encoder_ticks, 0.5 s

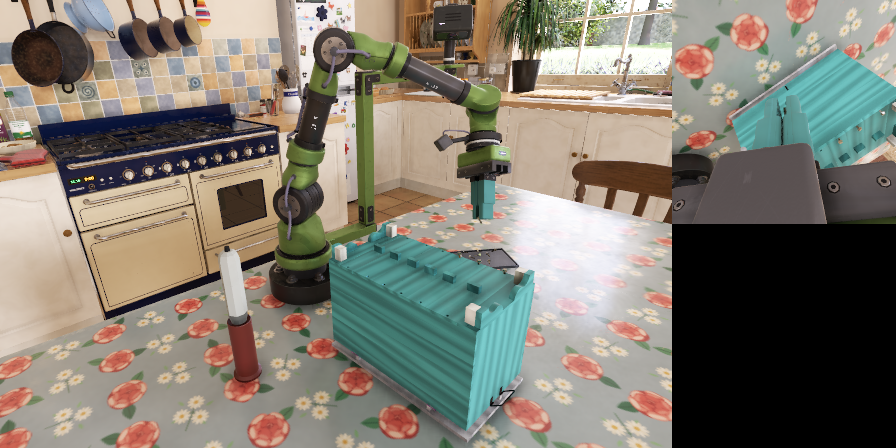R joints -30 13 26 105 -59 86 -35, 297 235 205, 32 -32 -89, 92 -14 37, 6. Camera 718 -415 500, -75 53 -39, 59 80 -5
1708,2195,2349,3240,1381,3032,1649,6

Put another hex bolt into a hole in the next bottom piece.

1760,2217,2281,3200,1270,3261,1224,0
